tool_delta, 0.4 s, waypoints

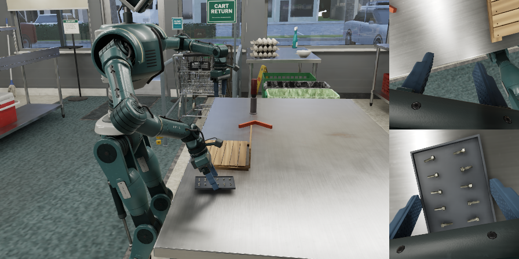R 61 602 1206, 44 90 -1, -2 0 -100, 96. L 120 401 1774, -1 100 0, -61 -1 -79, 56. Base. Camera 631, -1 32 95, 100 2 0

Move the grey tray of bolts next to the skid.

R494500510500500500490 L500500500 B500500500
